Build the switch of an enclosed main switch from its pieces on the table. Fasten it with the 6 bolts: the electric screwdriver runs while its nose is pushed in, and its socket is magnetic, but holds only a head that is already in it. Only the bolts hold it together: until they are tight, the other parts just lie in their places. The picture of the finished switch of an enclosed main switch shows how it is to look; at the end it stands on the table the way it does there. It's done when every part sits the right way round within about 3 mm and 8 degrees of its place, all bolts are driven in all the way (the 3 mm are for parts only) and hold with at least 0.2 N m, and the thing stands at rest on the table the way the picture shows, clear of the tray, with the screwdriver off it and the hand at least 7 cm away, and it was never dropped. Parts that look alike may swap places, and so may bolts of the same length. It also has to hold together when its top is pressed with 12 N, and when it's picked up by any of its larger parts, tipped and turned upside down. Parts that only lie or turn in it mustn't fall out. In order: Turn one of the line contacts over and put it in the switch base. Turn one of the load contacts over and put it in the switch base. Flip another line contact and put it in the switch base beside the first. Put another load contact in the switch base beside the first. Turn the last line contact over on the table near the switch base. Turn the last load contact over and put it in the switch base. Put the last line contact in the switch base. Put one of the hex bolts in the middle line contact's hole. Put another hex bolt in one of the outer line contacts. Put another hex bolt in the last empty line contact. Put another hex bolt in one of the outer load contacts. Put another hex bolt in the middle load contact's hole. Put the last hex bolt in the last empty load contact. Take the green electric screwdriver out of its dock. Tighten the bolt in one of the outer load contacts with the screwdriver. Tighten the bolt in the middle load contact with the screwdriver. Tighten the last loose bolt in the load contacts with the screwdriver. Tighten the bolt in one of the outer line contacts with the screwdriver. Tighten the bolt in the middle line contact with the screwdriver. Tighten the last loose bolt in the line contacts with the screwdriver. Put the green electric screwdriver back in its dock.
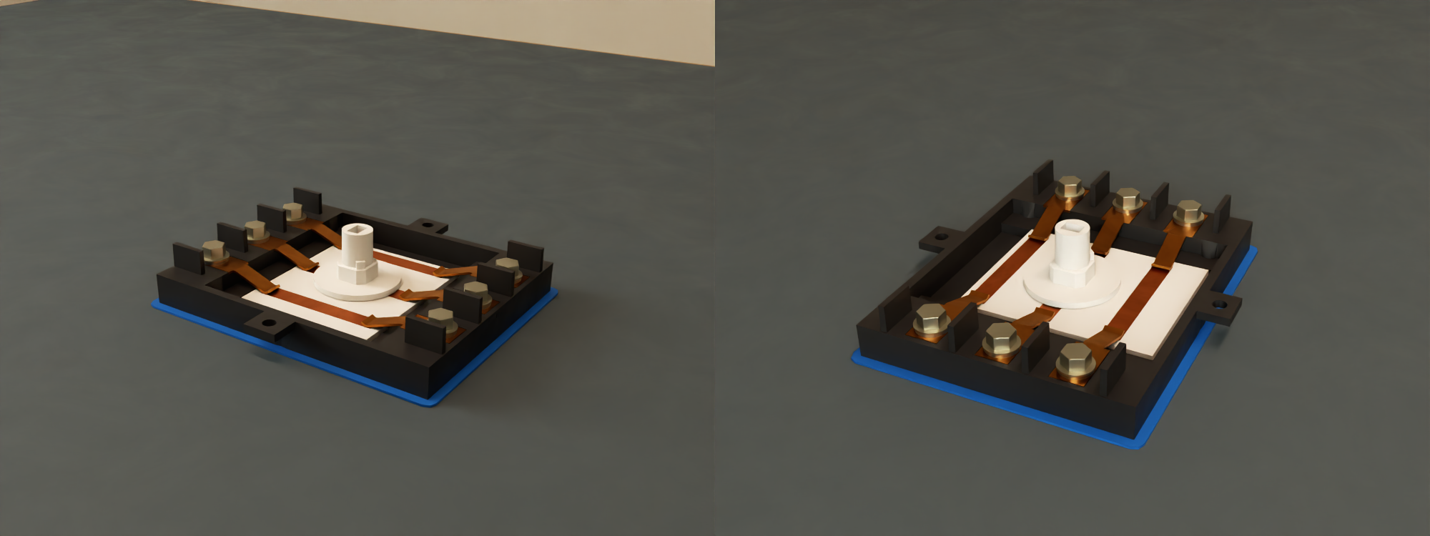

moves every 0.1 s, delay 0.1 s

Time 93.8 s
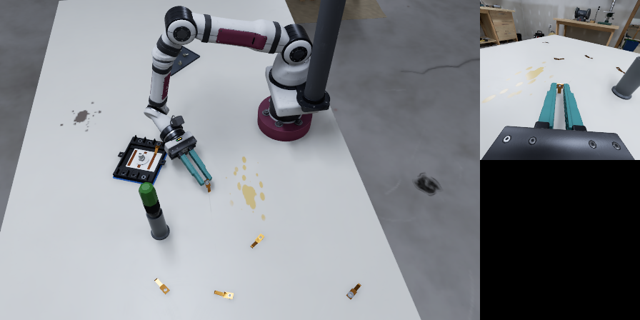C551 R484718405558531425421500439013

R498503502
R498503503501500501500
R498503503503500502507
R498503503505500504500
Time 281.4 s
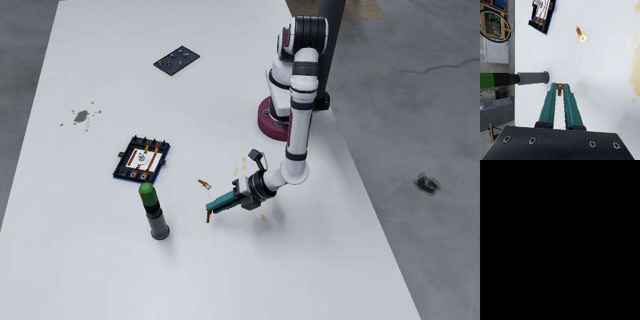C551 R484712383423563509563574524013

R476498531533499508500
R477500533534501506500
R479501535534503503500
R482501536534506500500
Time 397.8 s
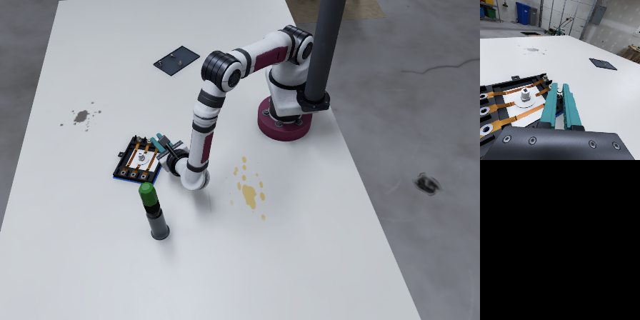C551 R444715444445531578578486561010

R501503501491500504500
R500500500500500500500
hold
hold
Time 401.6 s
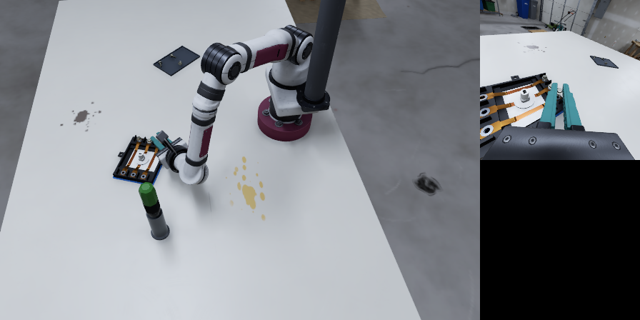C551 R444715444447537576578485561010

R499502499
hold
R499502498
R499500499498500501500
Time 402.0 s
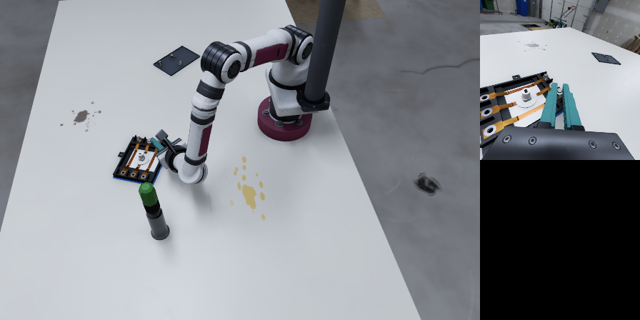C551 R444716444447538576578486561010

R500500500495500503500
R501500502493500505500
R501500502493500505500
R501501502494500504500
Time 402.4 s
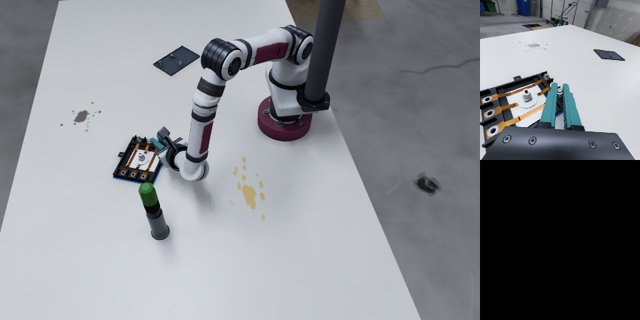C551 R444716444445541573579495562010

R501501502495500504500
R501501501
R500502500499500501500
R500503500
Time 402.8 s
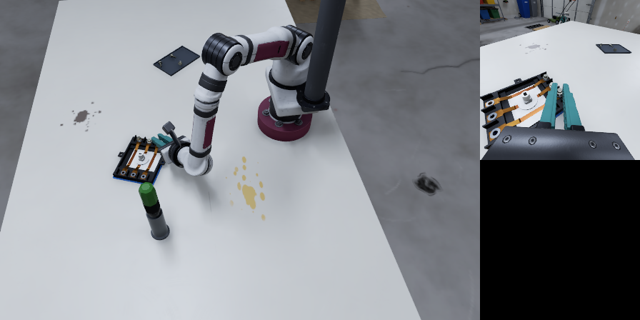C551 R445716445444542571579502562010

R500503500
R500502500
hold
hold
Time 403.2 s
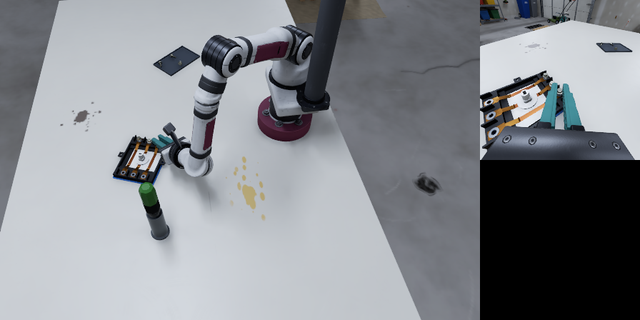C551 R445717445443542571579502562010

hold
hold
hold
hold
R500500500500500500515
R500500500500500500507
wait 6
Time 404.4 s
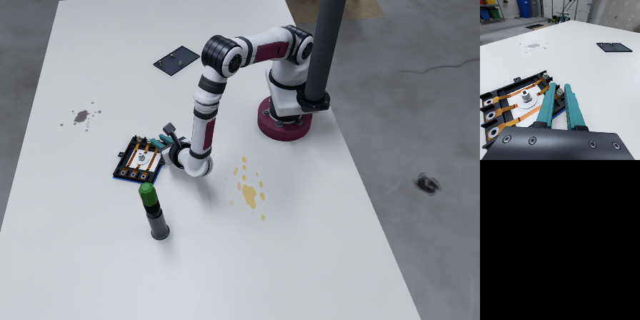C551 R445717445443542571579502562017

hold
hold
hold
hold
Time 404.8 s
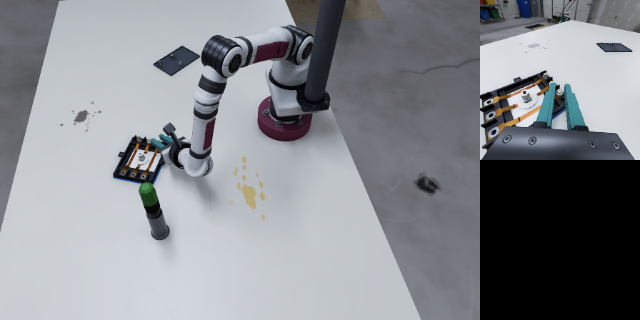C551 R445717445443542571579502562017

hold
hold
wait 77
R500499500
R500498500
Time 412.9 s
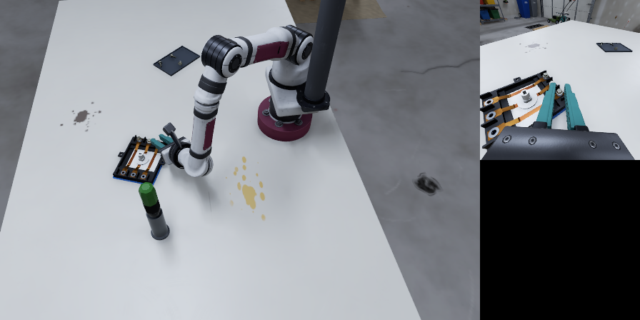C551 R445717445443542571579502562017

R500496502500501499500
R499492506500502498500
R498491515500506494500
R497493528500512489500
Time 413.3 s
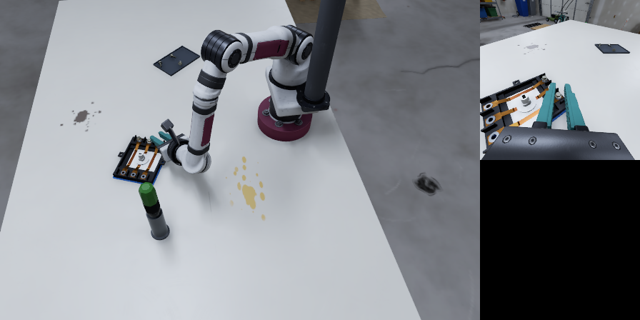C551 R444714448448545573581499558017

R495496540498517484500
R495500548495520482500
R495502551492520481500
R495502551489519482500
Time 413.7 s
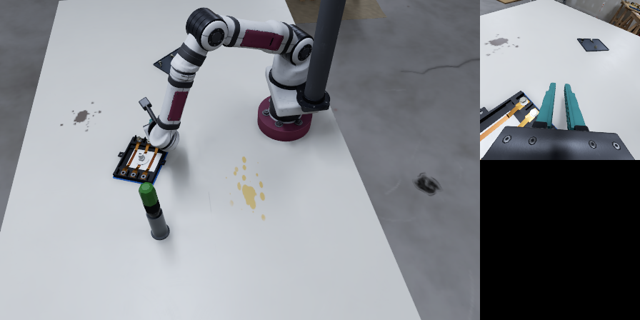C551 R443714464477557579590482539017

R496502550486518485500
R496503550484516487500
R496502549483514490500
R496501549482513493500
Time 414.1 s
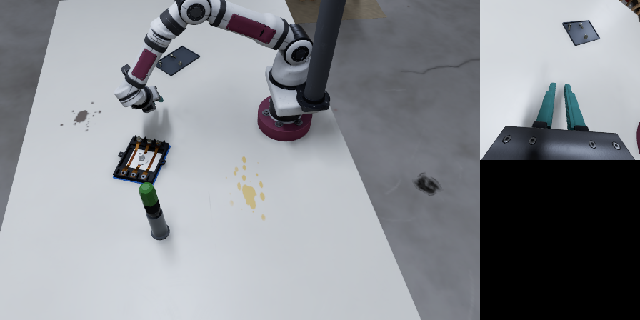C551 R441715487513577562593468520017

R495501549481511495504
R494501549480509498500
R494501549481506501500
R494502550482504504500
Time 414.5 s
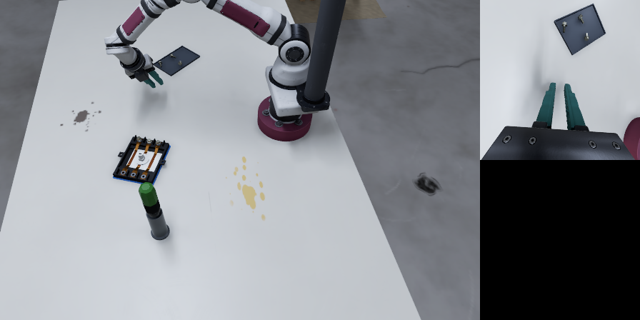C551 R438715508523591534594470517021

R494502550483503506500
R494502550484502508500
R494502549486500510500
R494504549488498512500
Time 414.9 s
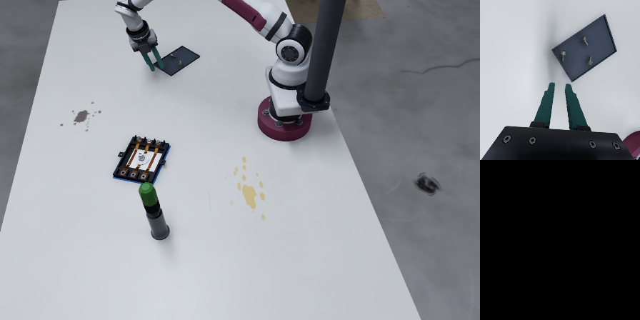C551 R435716529514599510597485519021

R495505542491498512503
R497507531494498510500
R498506519497499506500
R499505508499499503495
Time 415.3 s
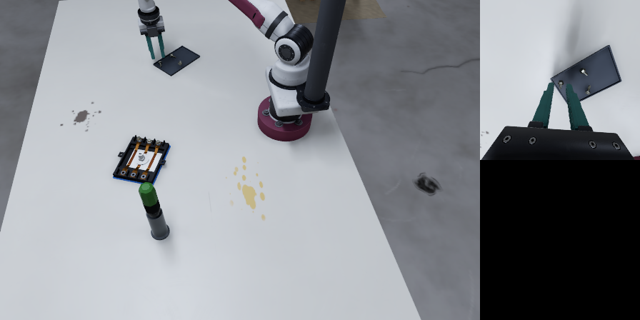C551 R434718543500600500597500523024

R500503502
hold
hold
hold
hold
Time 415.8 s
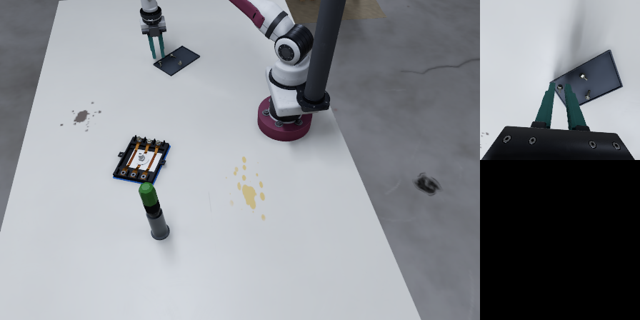C551 R434719544499600500597501523019

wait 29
R500501500
R500503500500499500503
R500506500500498500500
R500509500500498500500
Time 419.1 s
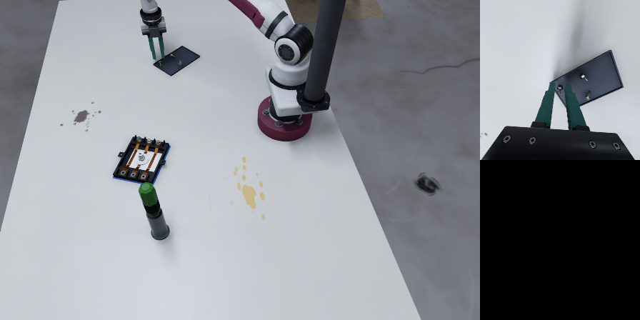C551 R434720544499600500597501524022

R500510500500498500495
R500508500
R500504501
R500502501
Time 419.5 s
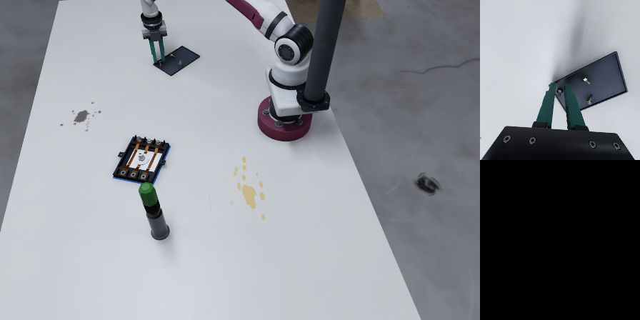C551 R434723543499600500596501526017

hold
hold
R500500500500500500483
hold
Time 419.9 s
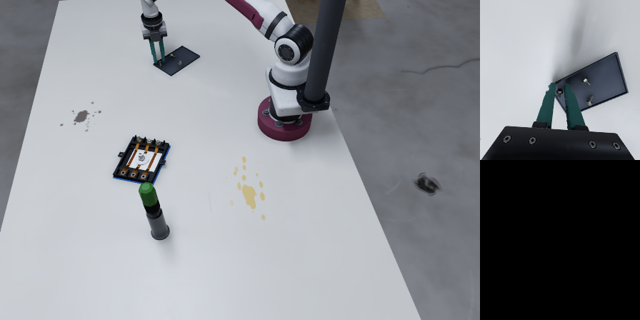C551 R434723544499600500597501526011

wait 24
R500499499
R500498499
R500493498501500499500
R500488494
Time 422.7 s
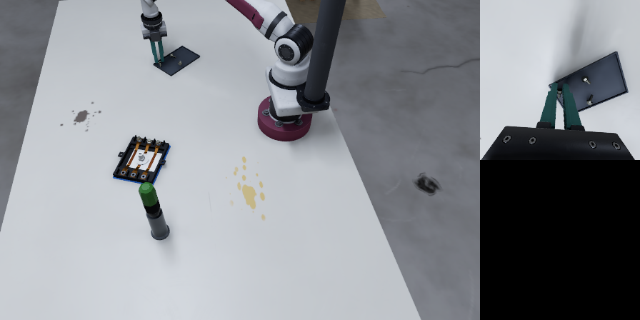C551 R434723543499600500597501526010

R499486483503499496500
R498486471506498493500
R497487461509496491500
R497490455511495491500
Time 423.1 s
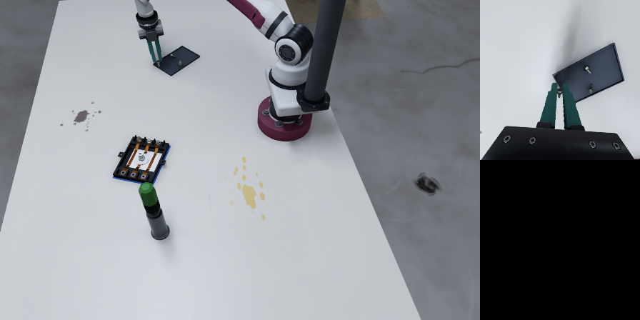C551 R433717535505600507596493528010

R496492451513494492500
R496493450514494493500
R496493449515493495500
R496493450516492497500
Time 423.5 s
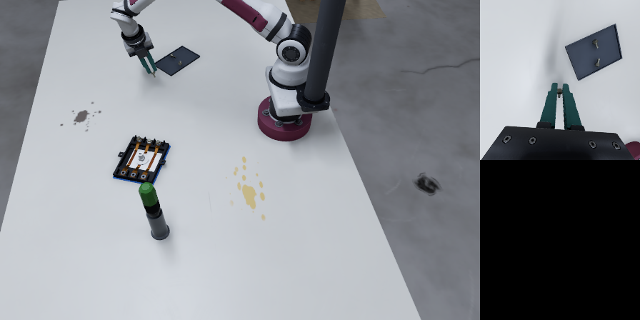C551 R432714514515595528591476533010

R495493450516490500500
R495494451516489502500
R495495450516489504500
R495495450515489506500
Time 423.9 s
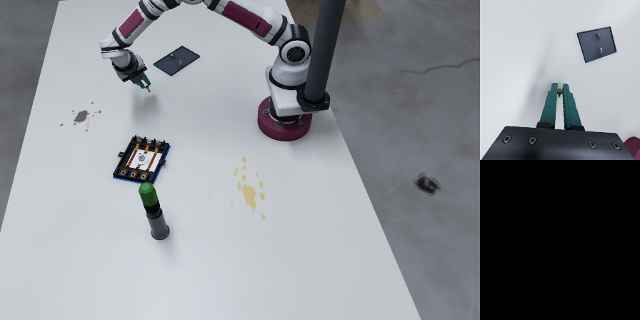C551 R430711493508585553586468539010

R495496449514487509500
R496496448514486511500
R495496448512485513500
R495497448510485515500
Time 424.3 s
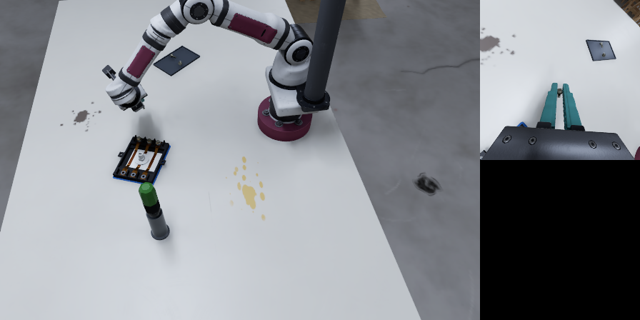C551 R428709474488572568583469547010

R495498448508485516500
R495497447505484517500
R495497446502484518500
R495499445500484519500
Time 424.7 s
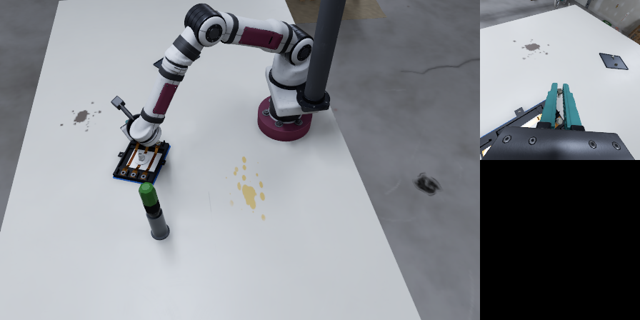C551 R426708452457557570576481562010

R494501446497484519500
R495502448495484518500
R496505455494487515500
R497509464494489512500
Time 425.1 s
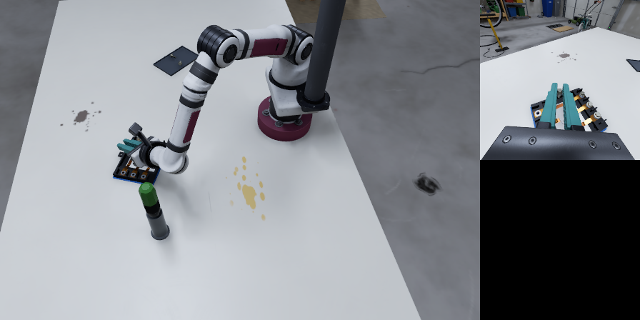C551 R423708426426541554561505579010

R498512478496493507500
R499513491498497503500
R499510499
R499506500
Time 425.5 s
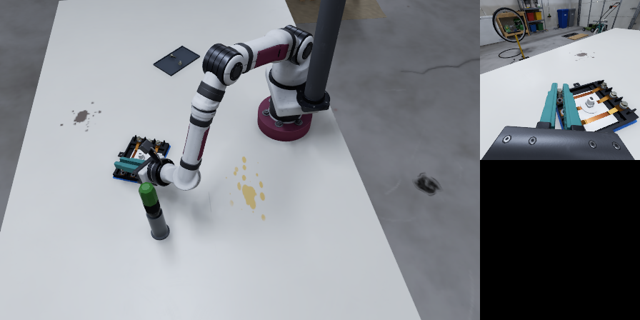C551 R423713418419536546553514583010

hold
hold
hold
hold
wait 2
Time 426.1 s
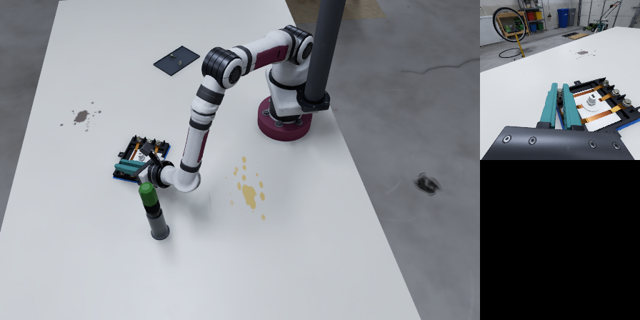C551 R422714418419536546553514583010

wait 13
R500502500
R500503501501499500500
R500504501
R500504501
hold
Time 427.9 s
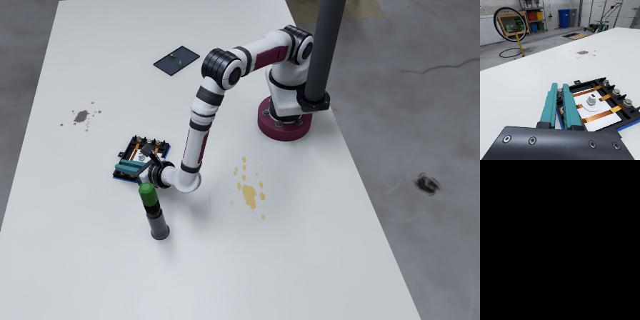C551 R422715418418536546553513584010

hold
R500501501
R499501502
R499500501503500500500
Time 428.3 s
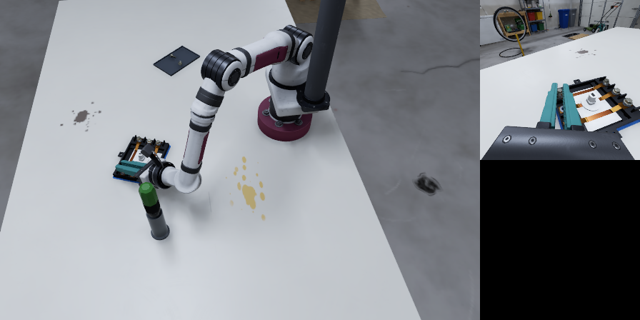C551 R422716419418536545553513584010

R500500499507501501500
R500500498509500502500
R500500498509500502500
R500500498508500501500
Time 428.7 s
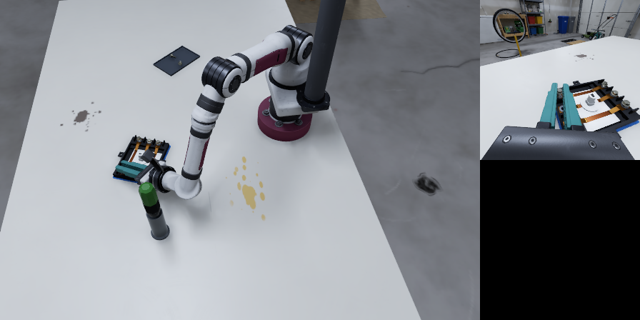C551 R423715418418529550553504585010

R500501498506500501500
R500502499
R500502500
R500503500
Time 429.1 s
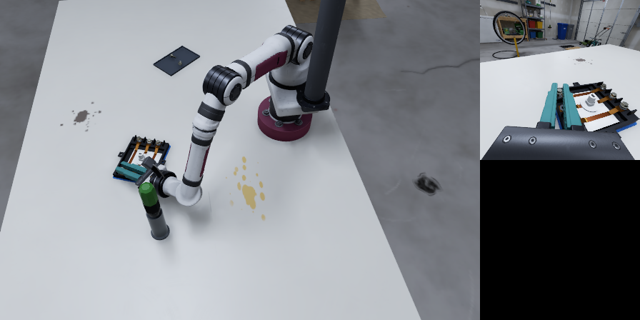C551 R423716418418526551553500585010

R500503500
hold
hold
hold
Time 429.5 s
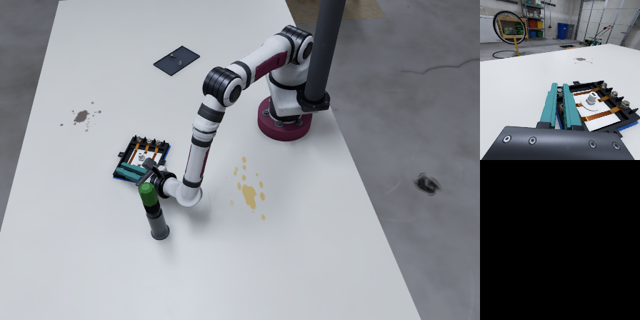C551 R423717418418526551553500585010

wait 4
R500500500501500500514
R500500500501500500507
hold
hold
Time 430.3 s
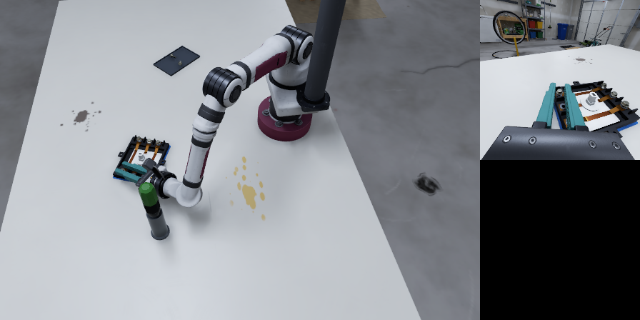C551 R423717418418525551553499585020

hold
hold
hold
hold
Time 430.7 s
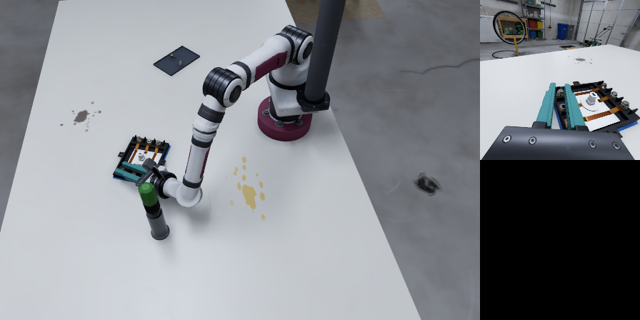C551 R423717418418525551553499585017

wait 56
R500499500
R500497501499500500500
R501493504498501500500
R502489509496504500500
R504488520491511500500
